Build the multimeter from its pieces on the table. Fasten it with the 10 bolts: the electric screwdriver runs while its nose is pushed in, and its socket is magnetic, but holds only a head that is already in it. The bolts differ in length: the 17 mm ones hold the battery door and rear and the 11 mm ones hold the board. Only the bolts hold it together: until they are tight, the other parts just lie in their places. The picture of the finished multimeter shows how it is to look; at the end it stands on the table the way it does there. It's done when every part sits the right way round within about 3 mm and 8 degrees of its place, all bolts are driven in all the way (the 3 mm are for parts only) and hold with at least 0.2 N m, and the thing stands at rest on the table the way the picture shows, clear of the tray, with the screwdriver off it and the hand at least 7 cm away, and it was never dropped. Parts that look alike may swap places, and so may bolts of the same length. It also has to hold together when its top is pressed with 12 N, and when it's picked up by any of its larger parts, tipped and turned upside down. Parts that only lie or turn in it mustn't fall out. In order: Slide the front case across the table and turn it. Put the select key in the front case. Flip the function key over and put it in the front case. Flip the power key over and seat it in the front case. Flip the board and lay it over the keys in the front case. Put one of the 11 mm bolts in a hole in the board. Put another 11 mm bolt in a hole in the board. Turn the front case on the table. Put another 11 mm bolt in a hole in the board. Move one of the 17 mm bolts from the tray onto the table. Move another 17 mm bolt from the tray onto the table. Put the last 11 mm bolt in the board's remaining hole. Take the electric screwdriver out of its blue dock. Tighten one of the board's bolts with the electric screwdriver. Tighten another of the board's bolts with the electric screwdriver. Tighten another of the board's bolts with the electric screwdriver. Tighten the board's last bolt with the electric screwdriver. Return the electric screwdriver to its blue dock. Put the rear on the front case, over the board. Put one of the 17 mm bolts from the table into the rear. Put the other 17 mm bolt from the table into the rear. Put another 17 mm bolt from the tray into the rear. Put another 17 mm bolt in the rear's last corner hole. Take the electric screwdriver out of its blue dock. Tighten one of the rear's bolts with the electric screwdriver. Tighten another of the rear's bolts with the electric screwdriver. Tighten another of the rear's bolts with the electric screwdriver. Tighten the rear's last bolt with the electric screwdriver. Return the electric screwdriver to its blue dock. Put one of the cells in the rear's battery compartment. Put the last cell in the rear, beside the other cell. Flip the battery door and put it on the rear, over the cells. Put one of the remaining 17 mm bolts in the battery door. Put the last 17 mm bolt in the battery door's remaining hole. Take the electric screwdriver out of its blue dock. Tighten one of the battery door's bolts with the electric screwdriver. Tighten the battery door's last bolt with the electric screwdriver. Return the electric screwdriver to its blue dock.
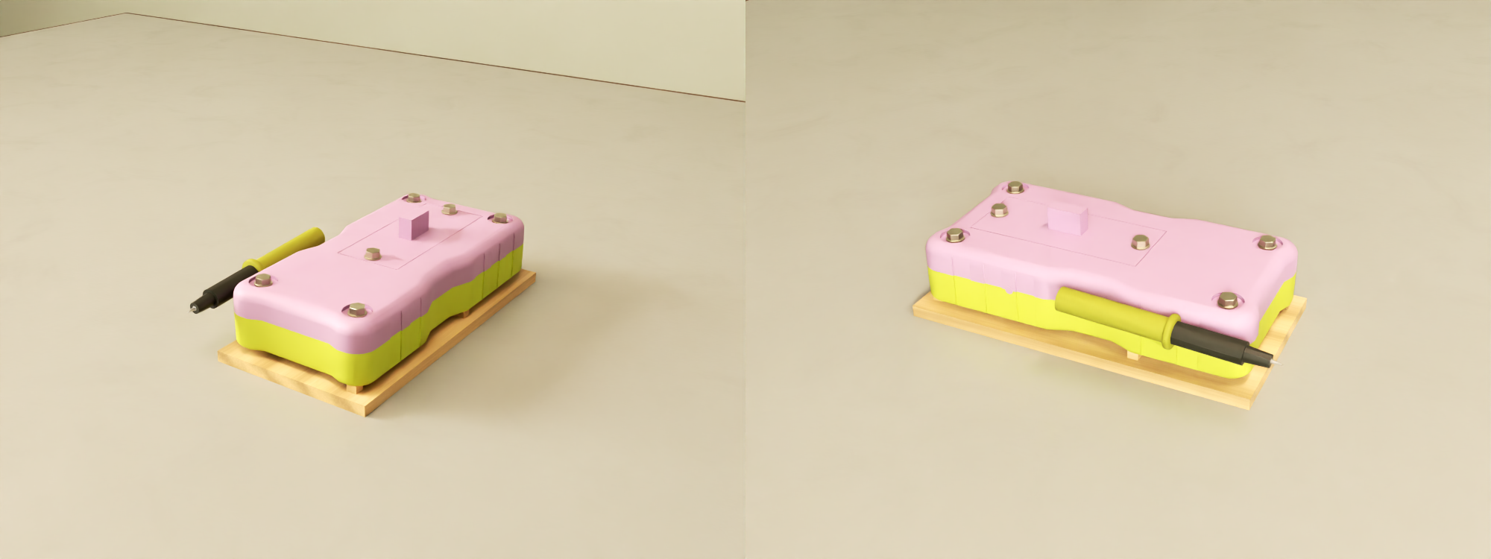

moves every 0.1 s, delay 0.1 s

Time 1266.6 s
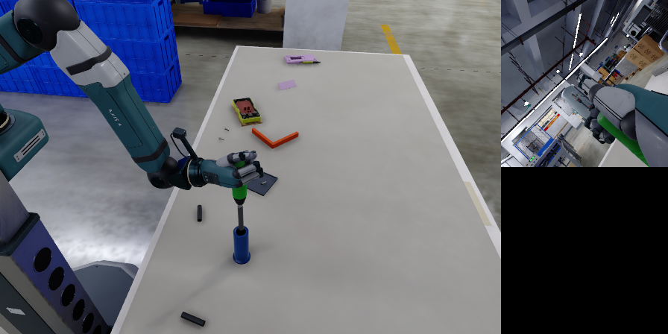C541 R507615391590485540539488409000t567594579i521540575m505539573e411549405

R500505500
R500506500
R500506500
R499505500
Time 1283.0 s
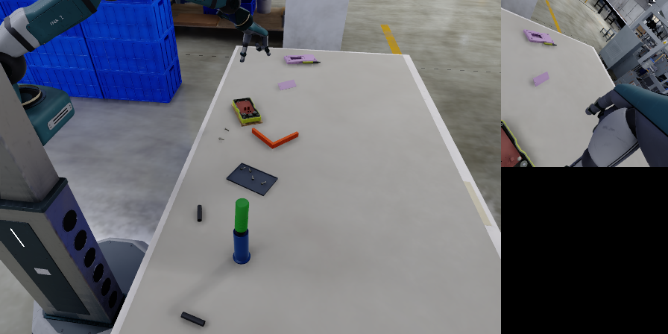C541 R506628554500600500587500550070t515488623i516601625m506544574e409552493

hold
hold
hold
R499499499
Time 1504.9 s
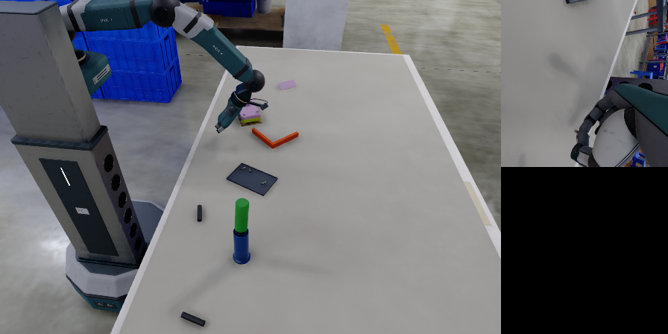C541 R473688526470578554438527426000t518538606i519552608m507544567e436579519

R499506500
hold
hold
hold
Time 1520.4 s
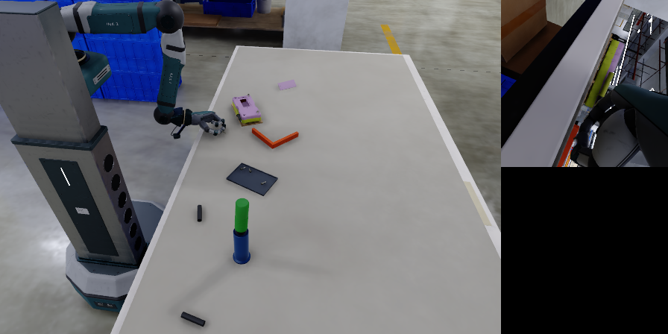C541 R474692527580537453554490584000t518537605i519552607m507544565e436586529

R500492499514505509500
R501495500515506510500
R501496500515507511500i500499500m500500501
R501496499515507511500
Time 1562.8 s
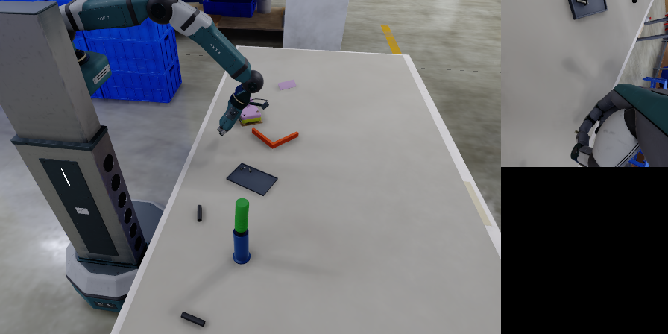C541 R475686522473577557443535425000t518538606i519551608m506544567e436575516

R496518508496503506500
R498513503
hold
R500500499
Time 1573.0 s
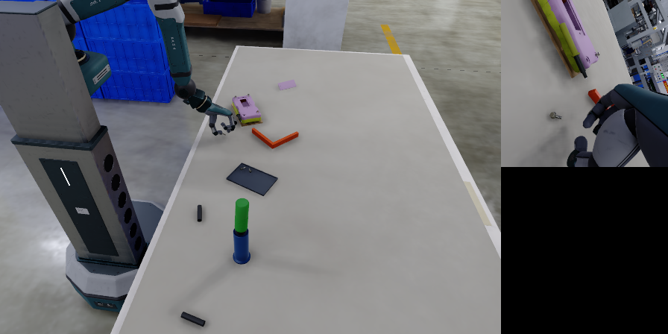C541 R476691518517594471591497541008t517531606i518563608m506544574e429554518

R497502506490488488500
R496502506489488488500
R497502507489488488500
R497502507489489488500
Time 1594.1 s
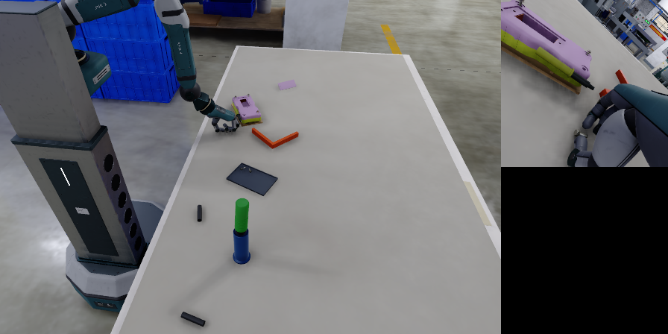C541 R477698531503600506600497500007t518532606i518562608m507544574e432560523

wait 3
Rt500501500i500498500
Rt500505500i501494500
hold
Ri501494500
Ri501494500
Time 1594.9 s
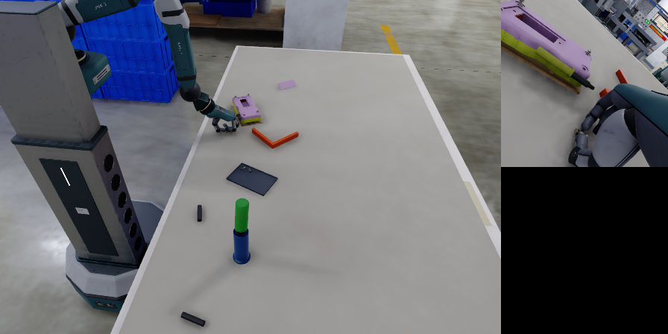C541 R477698531503600506600497500001t518535606i519557608m507544574e432560523

Rt500501500i500495499
Rt500498500i500499499
Rt500501498i500497498m500500499
Rt501504497i501495497m500500497
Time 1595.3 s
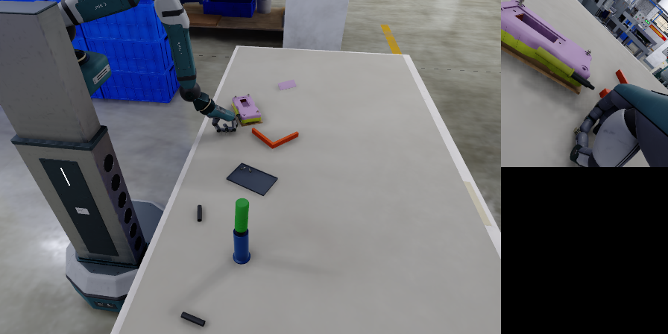C541 R477698531503600506600497500000t517536607i519552608m507544574e432560523

Rt501506497i501494497
Rm500500497
Rm500500497
Rm500500497
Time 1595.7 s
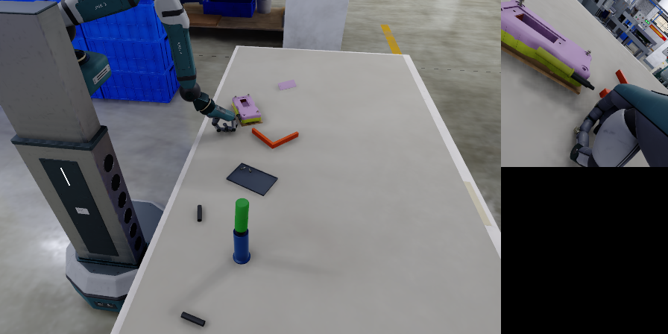C541 R477698531503600506600497500000t518537605i519551607m507544571e432560523

Rm500500497
R500499500m500500497
R500496500m500500497
R500491500m500500497
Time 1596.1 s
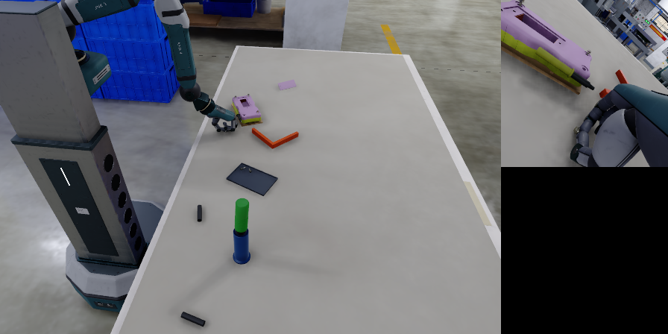C541 R477698531503600506600497500000t518537605i519551607m507544567e432560523

R500486499t500504499m500500497
R500486499m500501498
R500492500
Rt500504498
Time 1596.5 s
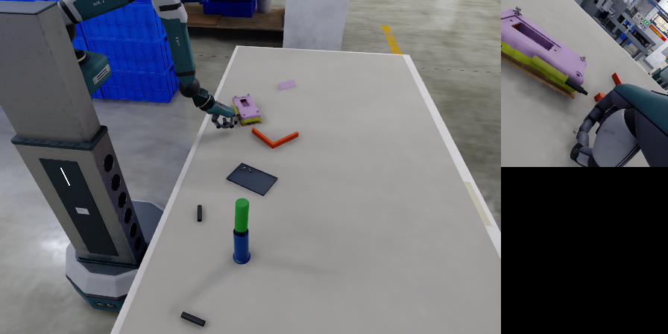C541 R477694531503600506600497500000t518537605i519551608m507544564e430555523

hold
hold
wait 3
Rt500503499
R499499499497496499500i501496497
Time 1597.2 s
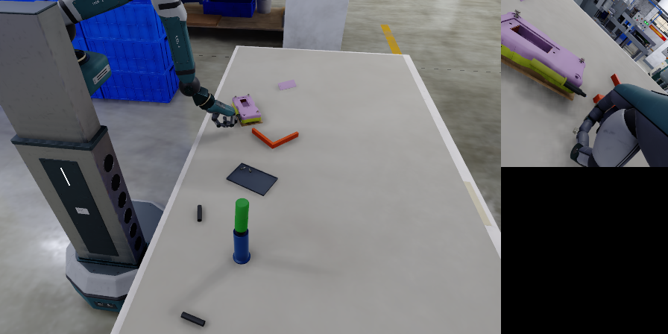C541 R477693531503600506600497500000t518537606i519551608m507545563e430555523

R499499499493491499500t500502499
R499499499491488499500i501497498
R499499499490487499500t500501500m500500501
R499499499489486499500
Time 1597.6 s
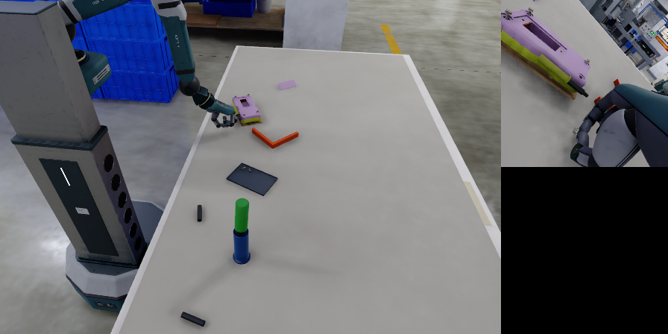C541 R477693530504600498599496511000t518537606i519551608m507545563e429554523

R499499498488485499500m500499502
R499498498488485499500
R498498499489486499500m500499502
R498499499489486499500
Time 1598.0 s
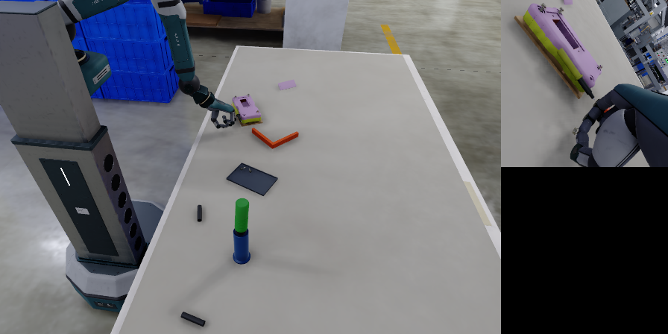C541 R476692529508598483595498532000t518537606i520551608m507544565e429554524

R498500498489486499500
R498500498489486499500t500501500
R498500498489486499500
R498499498489485499500
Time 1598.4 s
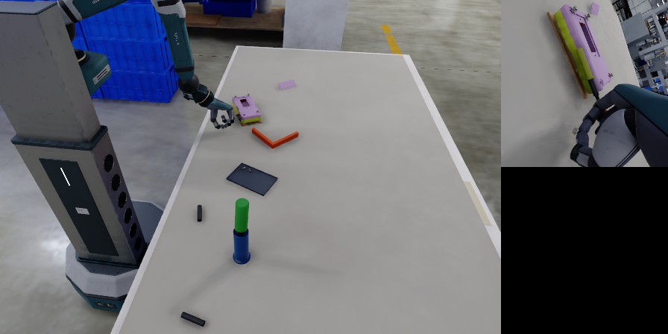C541 R476692528513595471587503548000t518537606i520551608m507544566e429553525

R498499498489485499500
R498499498489486498500
R498500498489486498500m500500501
R498500498489486499500
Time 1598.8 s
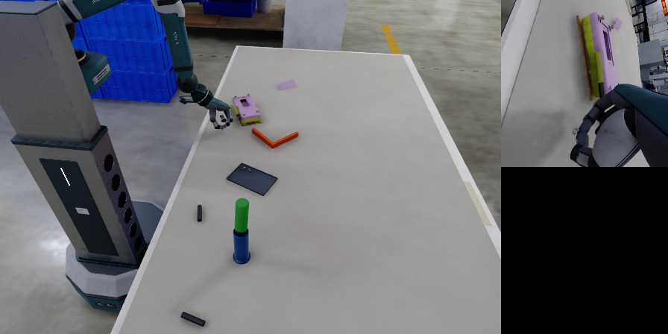C541 R475691527523588458574512566000t518537606i520551608m507544566e429553525

R498500498489486499500
R498500498490488499500
R498500498492491499500
R499500498496495499500
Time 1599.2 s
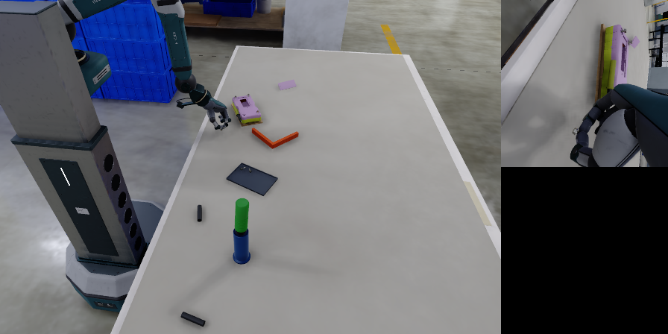C541 R475691526534580451560522577000t518537606i520551608m507544567e429553526

R500500499
hold
Ri500498498
hold
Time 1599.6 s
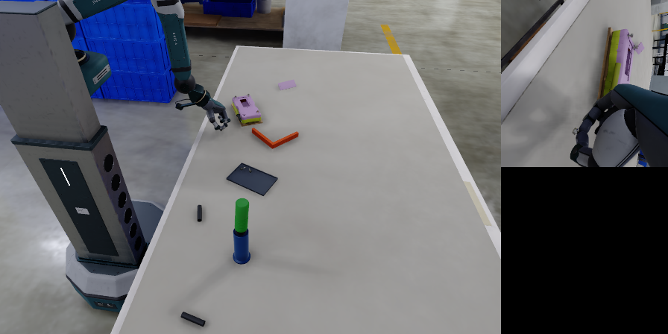C541 R475691525537578450557524579000t518537606i520551608m507544567e429553526

R500502500
R500505500
R500508500
R500509500
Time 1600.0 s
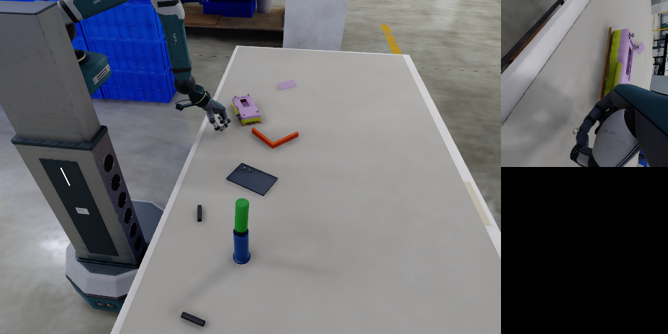C541 R475691525537578450557524579000t518537606i519551607m507544567e429554526

R500507500
hold
hold
hold
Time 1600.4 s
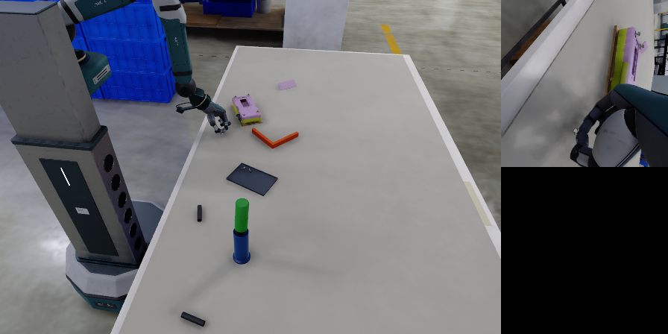C541 R475694525537578450557524579000t518537606i519551607m507544567e430557526

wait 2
R500502500
R500503500i500498499
R500504500m499500501
R500503501t500501500
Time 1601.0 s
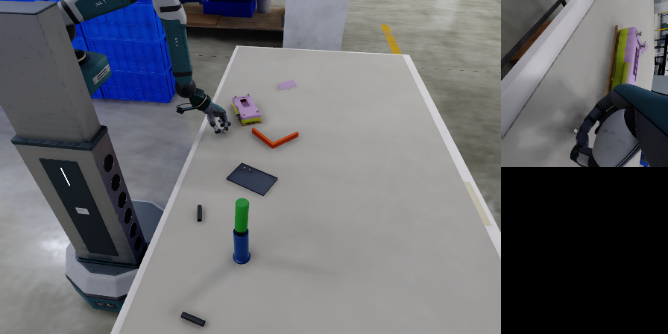C541 R475695525537578450557524579000t518537606i519551607m507544567e430557526

hold
R499501500m500500501
hold
hold
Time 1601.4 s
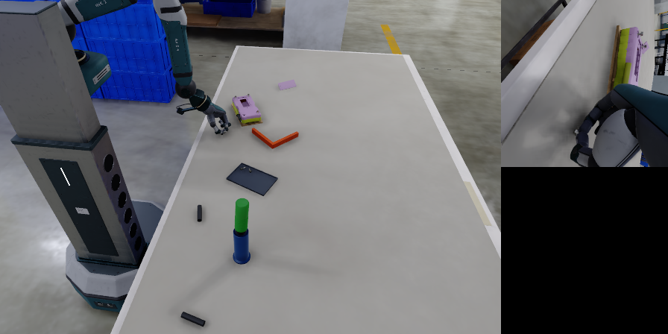C541 R475696525537578450557524579000t518537606i519551608m506544568e431558526

hold
Rt500500499i500499499
Rt500500499i500499500
Rt500498500i500502500
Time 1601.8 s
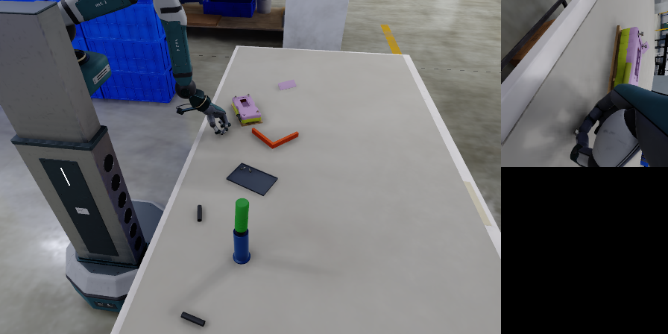C541 R475696525537578450557524579000t518537606i519551607m506544568e431558526

Rt500497500i499504500
Ri499504500
Rt500501500i499505500m500500502
Rt500499500i499506500m500499503
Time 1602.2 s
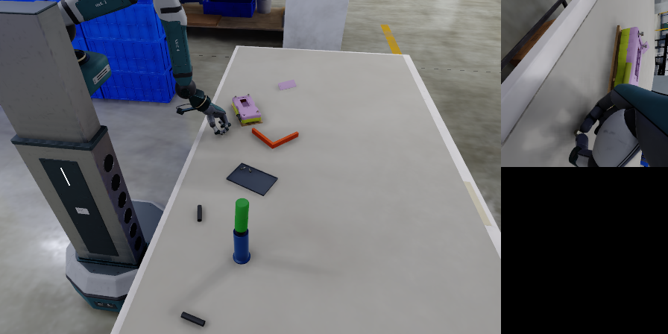C541 R475696525537578450557524579000t517534606i519554608m506544569e431558526

Rm500499503
Rm500500502
Rt500499501m500500502
Rt500497501i499503500
Rm500501502
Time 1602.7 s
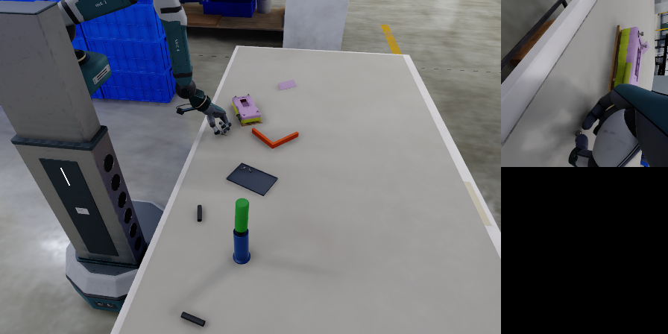C541 R475696525537578450557524579003t517533606i518560608m506543573e431558526

Ri500502500m500501501
hold
R500494500
R500481500501501501500
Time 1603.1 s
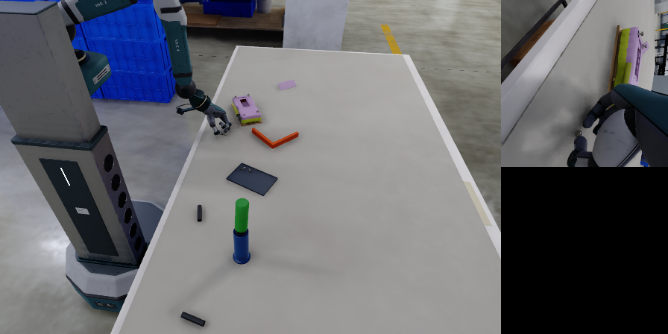C541 R475696525537578450557524579007t517531607i518563608m506544574e431558526

R501476498503505502500
R502483495507510503500
R503495493509514504500
R503500493509515504500
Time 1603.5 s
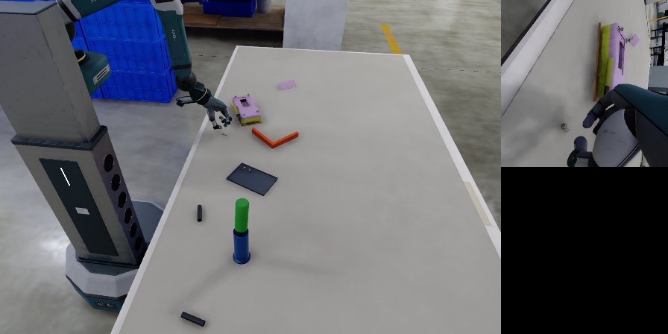C541 R475689524529582452564521574007t517531607i518563608m506544574e428551525

R503501493509515504500
R502500492509516504500
R502501492509516504500
R502501493509516503500
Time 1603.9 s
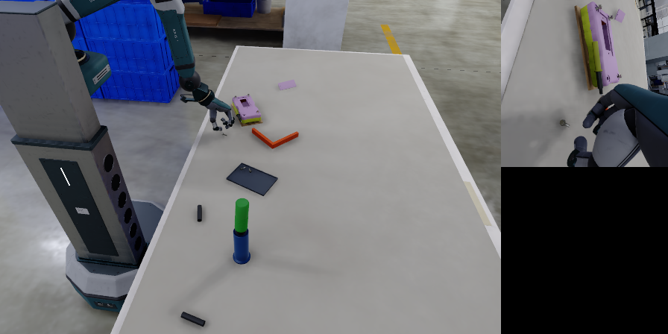C541 R475689522516589457576516563007t517531607i518563608m506544574e427550522

R502501493509516503500
R502501492509516504500
R503501492508516504500
R503501492508516503500
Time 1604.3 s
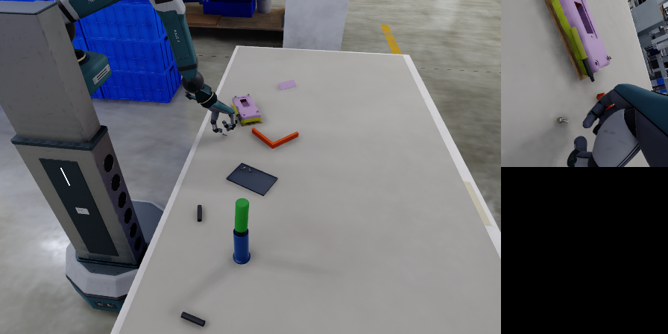C541 R476690519503595468588513546007t517531607i518563608m506544574e428550519

R502501492508516503500
R502501493508516503500
R502501493507515503500
R501501494506513502500
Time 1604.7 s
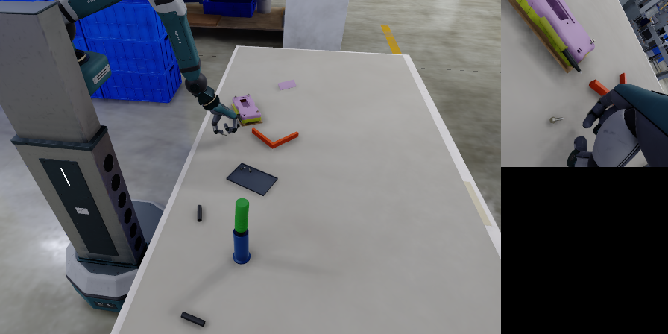C541 R476691516491598482596513523007t517531607i518563608m506544574e428551516

R501501495504509501500
hold
hold
R500500500500500500500
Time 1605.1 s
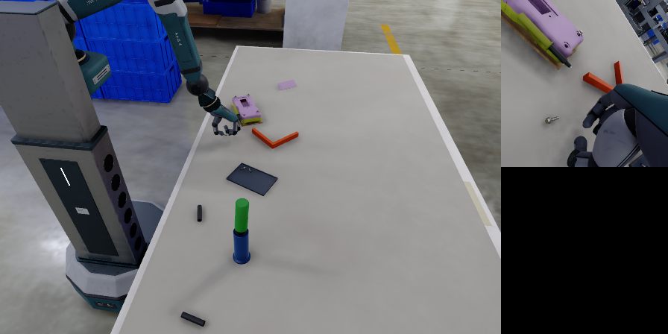C541 R477691515488598488598514514007t517531607i518563608m506544574e428551515

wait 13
R499500501499498499500
R499500502497494496500
R498500504495491492500
R497500505493488490500
R497501506492487489500
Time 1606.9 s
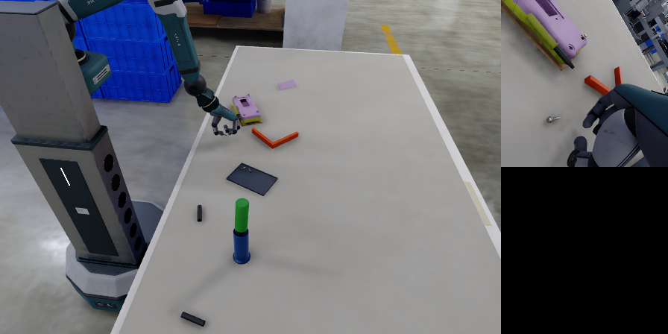C541 R476691515495598483598509520008t517531607i518563608m506544574e428551515

R497501506491486489500
R497501506491487489500
R497502506490487489500
R497502506490487489500
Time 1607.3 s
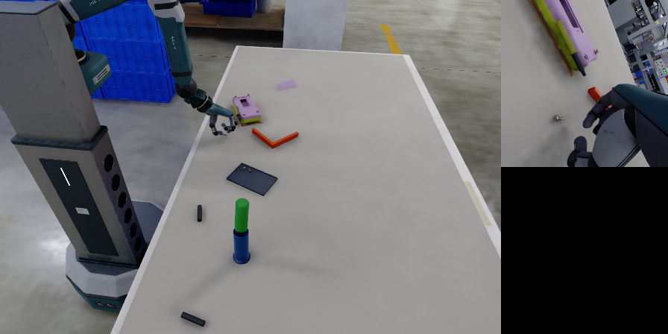C541 R476691517514595472592498538008t517531607i518563608m506544574e429553518

R498502506490488488500
R497502505490489488500
R497502505489489488500
R497502505488489488500
